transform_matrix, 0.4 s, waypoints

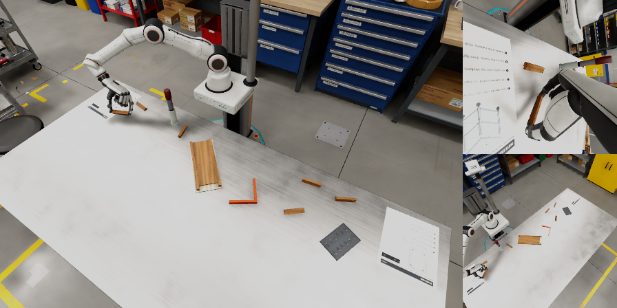R 499 -429 801, 49 15 -86, -53 83 -16, 59, tips 22 11 177, 21 118 178, 9 64 89, -14 61 79, -31 59 72. Base. Camera 1157 757 1847, -53 -33 -78, -52 86 0
matrix: -0.688 -0.534 0.491 0.499 -0.536 0.830 0.151 -0.429 -0.488 -0.160 -0.858 0.801; gripper: 0.059; thumb: 0.022 0.011 0.177; index: 0.021 0.118 0.178; middle: 0.009 0.064 0.089; ring: -0.014 0.061 0.079; little: -0.031 0.059 0.072
base: 0.000 0.000 0.000

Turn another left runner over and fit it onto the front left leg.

matrix: -0.669 -0.668 0.327 0.501 -0.702 0.712 0.019 -0.427 -0.245 -0.217 -0.945 0.801; gripper: 0.044; thumb: 0.022 0.028 0.176; index: 0.022 0.103 0.177; middle: 0.009 0.064 0.090; ring: -0.014 0.060 0.080; little: -0.030 0.059 0.073
